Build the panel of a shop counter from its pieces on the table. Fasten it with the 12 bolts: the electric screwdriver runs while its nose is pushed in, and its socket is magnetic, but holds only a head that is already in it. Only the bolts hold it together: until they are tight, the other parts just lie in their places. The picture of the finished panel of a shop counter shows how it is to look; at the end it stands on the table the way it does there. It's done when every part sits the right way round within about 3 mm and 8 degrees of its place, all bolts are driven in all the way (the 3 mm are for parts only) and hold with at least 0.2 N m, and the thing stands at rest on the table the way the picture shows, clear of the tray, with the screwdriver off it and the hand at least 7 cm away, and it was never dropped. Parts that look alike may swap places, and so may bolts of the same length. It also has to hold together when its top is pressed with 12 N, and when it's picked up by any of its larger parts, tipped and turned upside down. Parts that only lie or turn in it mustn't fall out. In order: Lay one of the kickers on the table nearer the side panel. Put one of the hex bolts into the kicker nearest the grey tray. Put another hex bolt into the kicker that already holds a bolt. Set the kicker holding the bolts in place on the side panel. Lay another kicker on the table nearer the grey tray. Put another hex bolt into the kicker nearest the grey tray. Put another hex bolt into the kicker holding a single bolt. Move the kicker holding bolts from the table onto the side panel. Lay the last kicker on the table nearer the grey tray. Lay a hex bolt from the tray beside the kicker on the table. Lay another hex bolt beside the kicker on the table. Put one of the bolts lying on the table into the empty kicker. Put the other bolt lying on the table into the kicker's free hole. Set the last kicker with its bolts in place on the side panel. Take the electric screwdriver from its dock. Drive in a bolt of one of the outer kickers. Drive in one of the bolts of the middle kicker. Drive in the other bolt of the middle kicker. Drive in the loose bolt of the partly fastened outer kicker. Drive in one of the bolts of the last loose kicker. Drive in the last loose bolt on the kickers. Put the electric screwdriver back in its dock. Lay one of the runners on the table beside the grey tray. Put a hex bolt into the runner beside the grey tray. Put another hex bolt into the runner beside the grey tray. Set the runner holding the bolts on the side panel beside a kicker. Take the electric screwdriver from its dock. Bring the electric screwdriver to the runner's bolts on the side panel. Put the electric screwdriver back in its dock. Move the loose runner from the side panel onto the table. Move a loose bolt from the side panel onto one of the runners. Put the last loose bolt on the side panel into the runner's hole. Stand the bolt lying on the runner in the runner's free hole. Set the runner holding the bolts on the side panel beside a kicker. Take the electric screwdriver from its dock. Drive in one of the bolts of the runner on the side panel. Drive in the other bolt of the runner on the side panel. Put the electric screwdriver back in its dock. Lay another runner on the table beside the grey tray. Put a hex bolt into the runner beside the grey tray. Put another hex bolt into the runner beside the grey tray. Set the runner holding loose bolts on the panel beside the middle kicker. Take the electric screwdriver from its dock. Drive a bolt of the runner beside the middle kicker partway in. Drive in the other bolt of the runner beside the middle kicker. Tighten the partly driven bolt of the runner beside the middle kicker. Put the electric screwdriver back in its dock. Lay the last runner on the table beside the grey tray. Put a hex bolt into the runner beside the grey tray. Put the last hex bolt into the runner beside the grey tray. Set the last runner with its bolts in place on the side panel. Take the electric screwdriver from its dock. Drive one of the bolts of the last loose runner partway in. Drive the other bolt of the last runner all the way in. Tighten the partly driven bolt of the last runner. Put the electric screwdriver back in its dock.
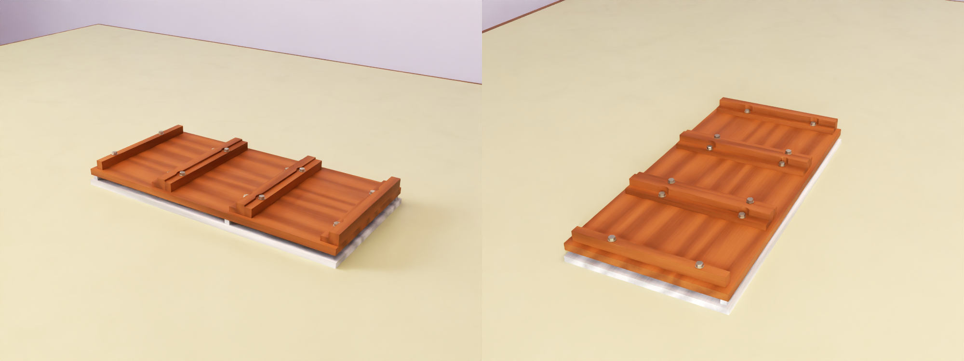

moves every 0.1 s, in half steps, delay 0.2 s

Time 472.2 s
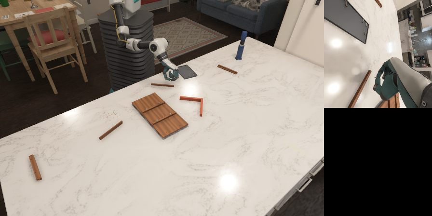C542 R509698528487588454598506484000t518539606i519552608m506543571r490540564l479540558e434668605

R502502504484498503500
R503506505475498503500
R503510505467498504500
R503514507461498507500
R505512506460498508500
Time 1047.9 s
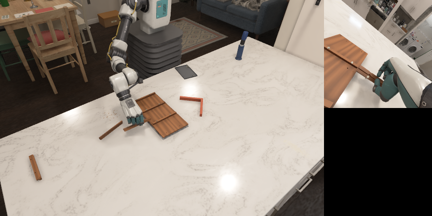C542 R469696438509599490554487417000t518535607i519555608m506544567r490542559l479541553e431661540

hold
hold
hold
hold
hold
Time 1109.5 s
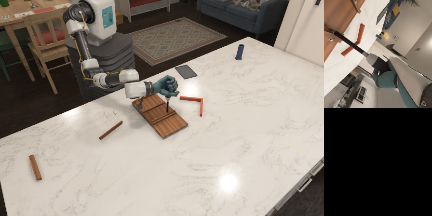C542 R519662458595510471529504596000t535562603i519536571m505535570r491531565l476537554e407668498

R501502502
R501504502
R501504502r499511485
R503504501l508512500
R503506501i501507483
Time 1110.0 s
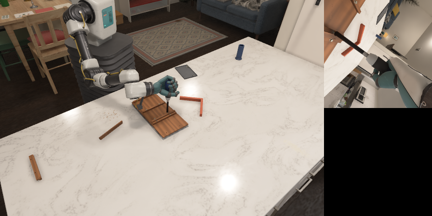C542 R519662458595510471529504596000t535562603i519536571m505535570r491531565l476537554e407668498

hold
R502504504r500511484
R502506504
hold
R501506502
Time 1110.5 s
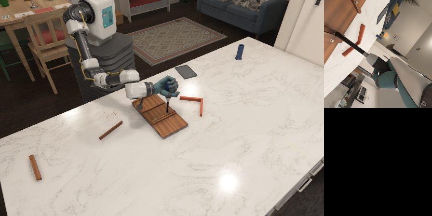C542 R520663458595511471529504596000t535562603i520535571m505535570r491531565l476537554e408668499

hold
R501506502i501508484m500510485
hold
Rr499511485
hold
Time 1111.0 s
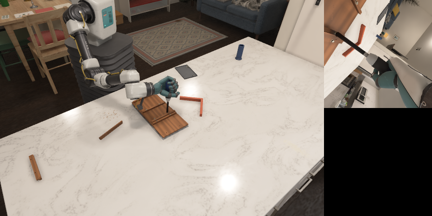C542 R520663458595511471529504596000t535562603i520535571m506535570r491531565l476537554e408667499

hold
hold
hold
Rm500511486
hold
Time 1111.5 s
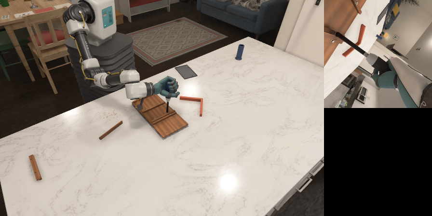C542 R520663458595511471529504596000t535562603i520535571m506535570r491531565l476537554e408667499

hold
hold
hold
hold
hold
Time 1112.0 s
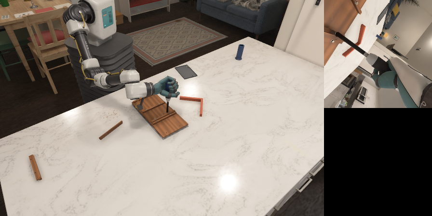C542 R520663458595511471529504596000t535562603i520535571m506535570r491531565l476537554e408667498

R501506502
Rm499511486r498511485
hold
hold
hold
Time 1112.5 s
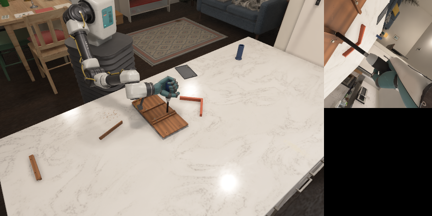C542 R520663458595511471529504596000t535562603i520535571m505535570r491531565l476537554e408667498

hold
R502508504r499511485
hold
R501506502
R501506502
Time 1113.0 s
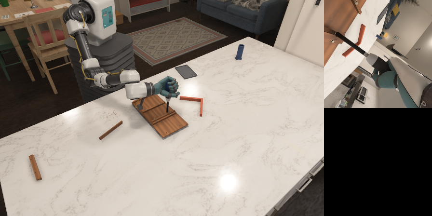C542 R520663458595511471529504596000t535562603i520535571m505535570r491531565l476537554e408667499

hold
hold
R501504502495500494500
hold
hold
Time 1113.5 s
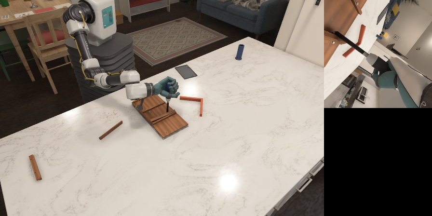C542 R520664458595511471529504596000t535562603i520535571m505535570r491531565l476537554e408668499

hold
Rr500511485
hold
hold
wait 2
Rr499511485
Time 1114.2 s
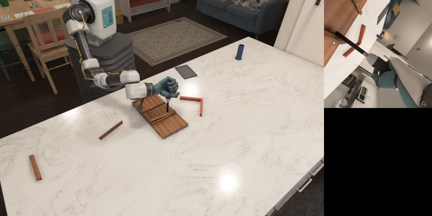C542 R520664458595511470530504595000t535562603i520535571m505535570r491531565l476537554e408668499

R500500504i500508485
R499496507491498495500
R498496519484498494500
R496496535472498493500
R496498548464500493500
R497502554457500493500
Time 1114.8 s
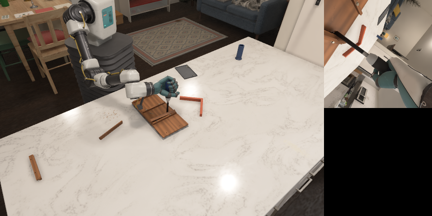C542 R519663461595508470529511595000t535562603i519536571m505535570r491531565l476537554e406670501

R498504556457498493500
R497508554457498493500
R497504541464498495500
R499496527476498496500r498511485
R500486513487498495500i501508484
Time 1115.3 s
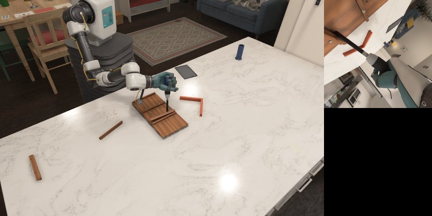C542 R518664473595496470529537588000t535562603i519535571m505535570r491531565l476537554e405678513

R501482506
R498484505
hold
R499492503r499511485
Rl507512501
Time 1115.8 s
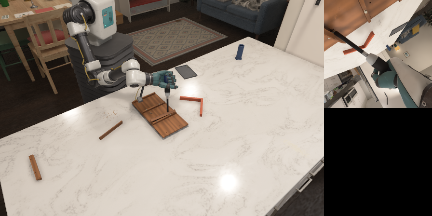C542 R518662475595492471530543585000t535562603i520536571m505535570r491531565l476537554e405679514

R499496503498500501500
hold
hold
Rm500511486
hold
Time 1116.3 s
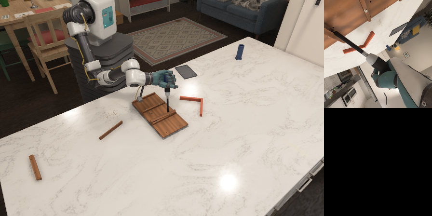C542 R518662475595492471530544585000t535562603i520536571m505535570r491531565l476537554e405679514

hold
hold
hold
hold
hold
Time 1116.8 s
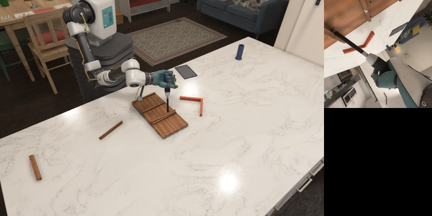C542 R518662475595492471530544585000t535562603i520536571m506535570r491531565l476537554e405679514

hold
hold
R501494502
R500488500
R496482497503500501500
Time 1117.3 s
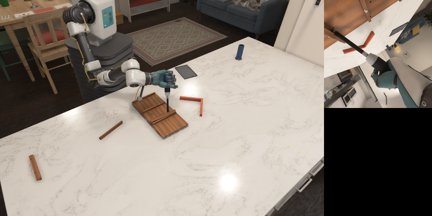C542 R518662475595492471530544585000t535562603i520536571m506535570r491531565l476537554e405679514

R490476483508500503500
R482474466513500505500
R474474444520498506500
R467476429529498504500
R459482416535498504500
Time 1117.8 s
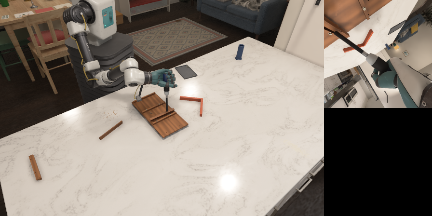C542 R516658470595495470529539587000t535562603i520536571m506535570r491531565l476537554e402675506

R455490417537500503500
R459498426534500502500
R467502438529502500500r500511485
R476504458520500500500
R484504474513500499500
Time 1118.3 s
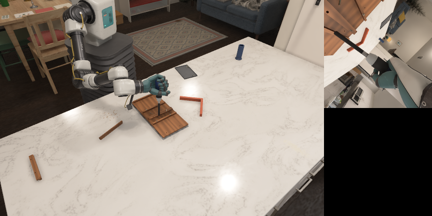C542 R507657450596506471528513595000t535562603i520536571m506535570r491531565l476537554e394664490

R492500493506500499500
Rr499511485
Ri502507484m499511486
hold
hold
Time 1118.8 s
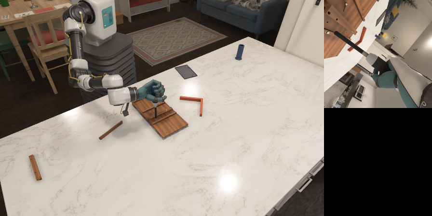C542 R504658445596507471528505596000t535562603i520536571m506535570r491531565l476537554e393662488

hold
Ri501507484
Rr498511485
hold
Rl507512500
hold
hold
hold
hold
Ri500507483
hold
hold
Rr499511485
hold
hold
Rl507511500
hold
hold
hold
hold
hold
Rm500511486
Ri501507484
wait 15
Ri501507483
Rr500511485
Rm499511486
hold
Rr499511485
hold
hold
hold
hold
hold
hold
hold
Rr498511485
hold
hold
hold
hold
Rr499511485
hold
hold
hold
Rm500511486
hold
hold
hold
hold
hold
hold
Rl507510501
hold
hold
hold
hold
hold
hold
hold
hold
hold
Rm499511486
hold
hold
Ri500508483
hold
hold
hold
hold
hold
hold
hold
hold
hold
Ri501507483
hold
hold
Rr500511485
hold
hold
Rm500511486r499511485
hold
hold
hold
hold
hold
hold
hold
hold
Rr498511485
hold
hold
hold
hold
hold
hold
Rr499511485
Rm499511486
hold
hold
hold
hold
hold
hold
hold
hold
hold
hold
hold
hold
Ri501507484
hold
hold
hold
hold
hold
hold
Rl506509501
hold
hold
Rm500511486
hold
hold
hold
hold
hold
Ri501507483
hold
hold
hold
hold
hold
hold
Rl506509500
hold
hold
Rr500511485
hold
hold
Rm499511486
Rr499511485
hold
hold
hold
hold
Rr498511485
hold
hold
hold
hold
hold
hold
hold
hold
hold
Rl506509501
hold
Rr499511486
hold
hold
hold
hold
hold
hold
hold
hold
hold
hold
hold
hold
hold
Ri500508483
hold
Rm500511486
hold
hold
hold
hold
hold
hold
Ri501507483
hold
Rl505508500
hold
hold
hold
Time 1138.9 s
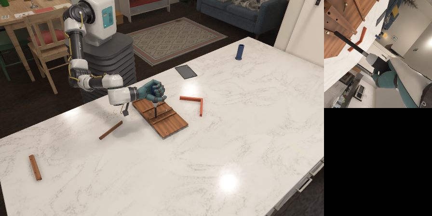C542 R504659445596507471528505596000t536562603i520535571m506535570r491531565l476537554e393662488

hold
Rr500511485
hold
hold
hold
Rr499511485
hold
hold
Rm499511486
hold
hold
Rr498511485
hold
hold
hold
hold
hold
hold
hold
hold
hold
hold
hold
Rr499511486
hold
hold
hold
hold
hold
hold
hold
hold
hold
hold
hold
hold
hold
Ri501507484
hold
hold
hold
hold
hold
hold
Rm500511486
hold
hold
hold
hold
hold
Rl504508501
hold
Ri501507483
Rr500511485
hold
hold
Rr499511485
hold
hold
hold
hold
hold
Rl504507500
hold
Rr498511485
hold
Rm499511486
hold
hold
hold
hold
hold
hold
hold
Rr499511485
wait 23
Rl503507500
hold
hold
hold
hold
hold
Ri500508483
hold
hold
hold
Rm500511486r500511485
hold
hold
hold
Ri501507483
Rr499511485
hold
hold
hold
hold
hold
hold
Rr498511485
hold
hold
hold
hold
hold
hold
hold
hold
hold
Rr499511486
hold
Rl503506500
hold
hold
Ri501508484
hold
hold
hold
hold
hold
hold
Rm499511486
Rr500511485
hold
hold
Ri502507484
hold
hold
Rr499511486
hold
hold
hold
Ri501508484
hold
hold
Rr498511486
R502492508
R503486516501500502500
R508476532501498502500
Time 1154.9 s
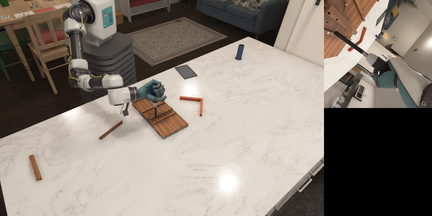C542 R504658446596507471528505596000t536562603i520535571m505535570r491531565l476537554e393662488

R513466547
R519454560500496500500r499511486
R522446571i501508484
R524442575501496502500
R524442575501496502500
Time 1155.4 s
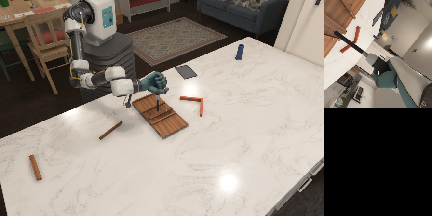C542 R508649459596507474526505596000t536562603i520535571m505535570r491531564l476537554e394665491

R522446567500496500500m500511486
R519456560500496500500
R513464547500496500500
R509474533
R504482518
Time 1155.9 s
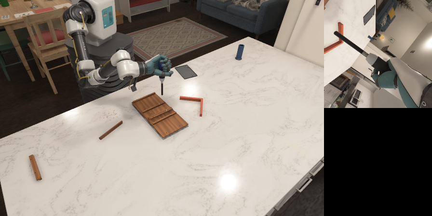C542 R513639472597508476523504597000t536562603i520535571m506535570r491531564l476537554e402668497

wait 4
Rr500511486
hold
hold
hold
B501503500
Rr499511486 B502509500
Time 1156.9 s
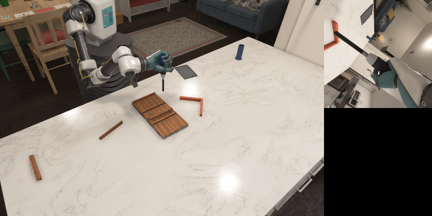C542 R513638474597507477523504597000t536562603i520535571m506535570r491531564l476537554e403669498

R503496505 B503516500
B505522501
B507529501
Ri500508484 B508535501
B509541501
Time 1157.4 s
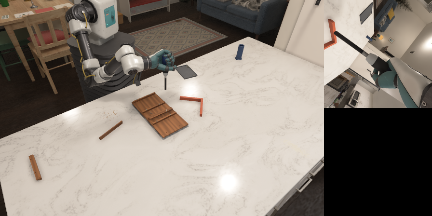C542 R519638480597507477523504597000t536562603i520535571m506535570r491531564l476537554e411669505

B511546501
B512550501
Ri501508484 B513555501
B514560501
Rr498511486 B515564501
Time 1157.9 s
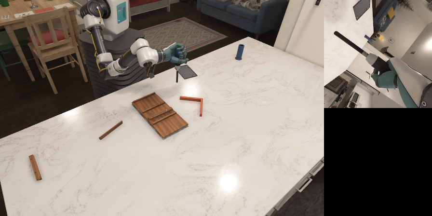C542 R536638497597507477522504597000t535562603i519535571m506535570r491531564l476537554e429669523

B515567502
B516569502
B516571502
B517574501
B517574502
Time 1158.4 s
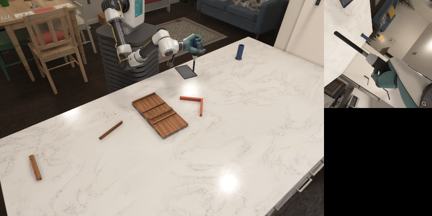C542 R561638524597507478522504597000t535562603i519535571m506535570r491531564l476537554e454669549

Rr499511486 B517573502
B517573502
R496496500501500502500 B517573501
B516572501
B516569502
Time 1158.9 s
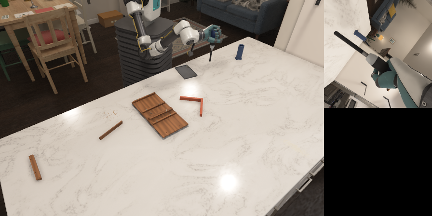C542 R589638553597507478521504598000t535562603i519535571m506535570r491531564l476537554e482669578

B515566502
B514561502
B513558501
Ri502508484 B513555501
B512550501
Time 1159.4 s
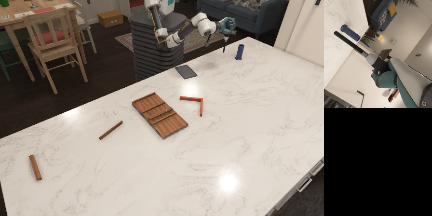C542 R615638580597508479521504598000t535562603i519535571m506535570r491531564l476537554e506669603

Rr500511486 B511546501
B509539501
B507533501
B506527501
Ri501508484 B505521500
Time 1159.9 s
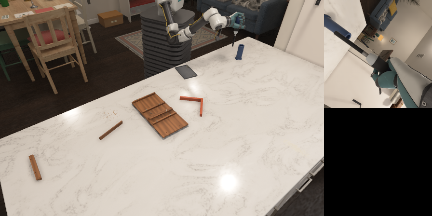C542 R632638599598508479520504598000t536562603i520535571m506535570r491531564l476537554e522669620

B503514500
B502508500
Rr499511486
hold
hold
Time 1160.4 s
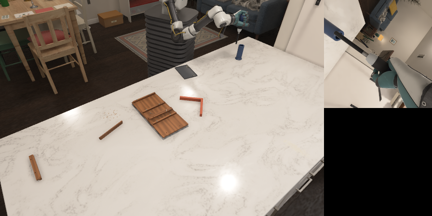C542 R638638605598508480520504598000t536562603i520535571m506535570r491531564l476537554e527669625

hold
hold
hold
hold
Rr498511486
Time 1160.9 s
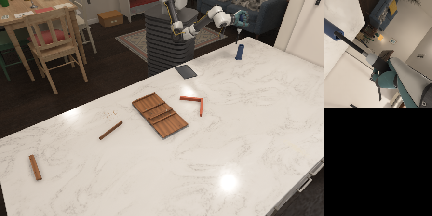C542 R638638605598508480520504598000t536562603i520535571m506535570r491531564l476537554e527669626

hold
hold
hold
hold
hold
hold
Rm499511486
Rr499512487
hold
Ri501508484l504505500
hold
hold
hold
hold
hold
hold
hold
Rr499511486
hold
hold
Rm500511486
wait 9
R503496505
R513496509
R525500515r500512486
